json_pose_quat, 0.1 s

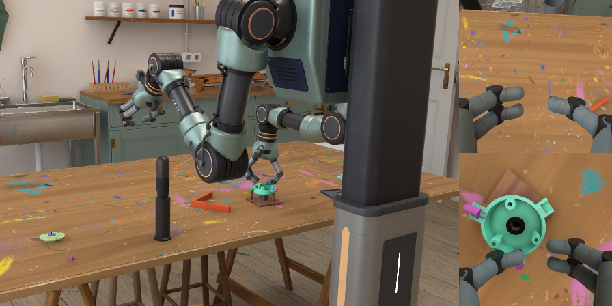R 563 -215 49, 7 5 -100, 83 55 9, 25, tips 0 -22 129, 12 21 131, -12 21 130. L 575 233 286, 71 -1 -71, -1 -100 0, 26, tips 0 22 130, 12 -21 131, -12 -21 130. Base. Camera -900 967 553, 79 -57 -21, -58 -82 3
{"right": {"position": [0.563, -0.215, 0.049], "rotation": [0.019, 0.473, 0.880, 0.038], "gripper": 0.025, "thumb": [0.000, -0.022, 0.129], "index": [0.012, 0.021, 0.131], "middle": [-0.012, 0.021, 0.130]}, "left": {"position": [0.575, 0.233, 0.286], "rotation": [0.001, 0.924, -0.005, 0.382], "gripper": 0.026, "thumb": [0.000, 0.022, 0.130], "index": [0.012, -0.021, 0.131], "middle": [-0.012, -0.021, 0.130]}, "base": [0.000, 0.000, 0.000]}

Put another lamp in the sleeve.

{"right": {"position": [0.563, -0.215, 0.050], "gripper": 0.026, "thumb": [0.000, -0.022, 0.130]}, "left": {"thumb": [0.000, 0.023, 0.130], "index": [0.012, -0.021, 0.130], "middle": [-0.012, -0.021, 0.131]}}
